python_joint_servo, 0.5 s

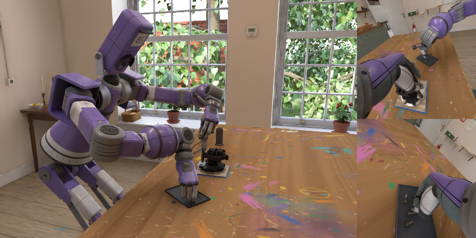R joints 103 40 -87 102 42 -105 123, 545 -213 759, 0 1 -100, 45 -89 0, 0, tips 18 36 106, 18 58 108, 6 44 74, -10 40 66. L joints 102 47 -61 99 104 -69 -7, 501 75 906, -29 -23 -93, -51 86 -5, 15, tips 16 -31 125, 23 -58 124, 6 -62 125, -10 -43 56. Torso joints 317. Base. Camera 816 -1068 1256, -34 91 -22, 94 34 -1
right.servo_j([1.803, 0.690, -1.510, 1.773, 0.739, -1.835, 2.150])
right.gripper.move(0.000)
right.move_thumb(0.018, 0.036, 0.106)
right.move_index(0.018, 0.058, 0.108)
right.move_middle(0.006, 0.044, 0.074)
right.move_ring(-0.010, 0.040, 0.066)
left.servo_j([1.778, 0.814, -1.062, 1.732, 1.819, -1.206, -0.126])
left.gripper.move(0.015)
left.move_thumb(0.016, -0.031, 0.125)
left.move_index(0.023, -0.058, 0.124)
left.move_middle(0.006, -0.062, 0.125)
left.move_ring(-0.010, -0.043, 0.056)
torso.move(0.317)
base.move(0.000, 0.000, 0.000)

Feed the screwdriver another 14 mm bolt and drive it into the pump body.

right.servo_j([1.804, 0.689, -1.510, 1.771, 0.740, -1.836, 2.148])
right.move_middle(0.006, 0.043, 0.074)
right.move_ring(-0.010, 0.040, 0.065)
left.servo_j([1.742, 0.803, -1.022, 1.727, 1.795, -1.225, -0.130])
left.gripper.move(0.000)
left.move_thumb(0.014, -0.039, 0.123)
left.move_index(0.023, -0.059, 0.124)
left.move_middle(0.006, -0.056, 0.123)
left.move_ring(-0.010, -0.044, 0.055)
torso.move(0.316)
